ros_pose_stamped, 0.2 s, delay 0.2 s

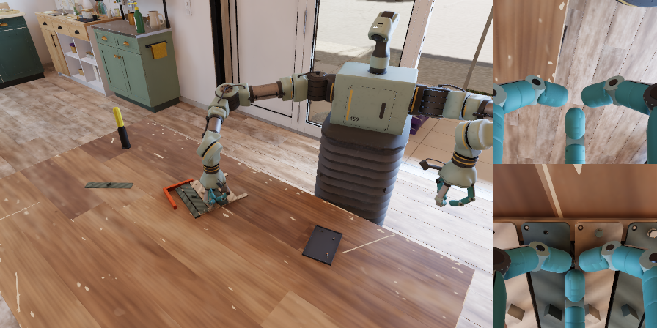R 491 -466 10, 0 0 -100, 46 -89 0, 9, tips 0 -12 133, 11 6 133, -11 6 132. L 369 294 173, 0 0 -100, -88 -47 0, 15, tips 0 15 132, 13 -8 133, -14 -8 133. Base. Camera 1307 92 844, -74 -38 -56, -44 90 -3
right_pose: {position: {x: 0.4913, y: -0.4661, z: 0.0103}, orientation: {x: -0.971, y: -0.239, z: -0.002, w: 0.001}}
right_gripper: {position: 0.0092}
right_thumb: {thumb_x: 0.0000, thumb_y: -0.0122, thumb_z: 0.1325}
right_index: {index_x: 0.0112, index_y: 0.0063, index_z: 0.1326}
right_middle: {middle_x: -0.0110, middle_y: 0.0064, middle_z: 0.1323}
left_pose: {position: {x: 0.3688, y: 0.2945, z: 0.1734}, orientation: {x: 0.857, y: -0.516, z: 0.003, w: 0.001}}
left_gripper: {position: 0.0149}
left_thumb: {thumb_x: 0.0000, thumb_y: 0.0153, thumb_z: 0.1323}
left_index: {index_x: 0.0134, index_y: -0.0076, index_z: 0.1326}
left_middle: {middle_x: -0.0137, middle_y: -0.0076, middle_z: 0.1329}
base: {forward: 0.0000, left: 0.0000, turn_left: 0.000}

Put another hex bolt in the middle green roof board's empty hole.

right_pose: {position: {x: 0.4927, y: -0.4664, z: 0.0115}, orientation: {x: -0.971, y: -0.240, z: -0.002, w: 0.001}}
right_gripper: {position: 0.0140}
right_thumb: {thumb_x: 0.0000, thumb_y: -0.0153, thumb_z: 0.1325}
right_index: {index_x: 0.0127, index_y: 0.0068, index_z: 0.1326}
right_middle: {middle_x: -0.0125, middle_y: 0.0069, middle_z: 0.1323}
left_pose: {position: {x: 0.3687, y: 0.2944, z: 0.1734}, orientation: {x: 0.857, y: -0.516, z: 0.003, w: 0.001}}
base: {forward: -0.0001, left: -0.0001, turn_left: 0.000}
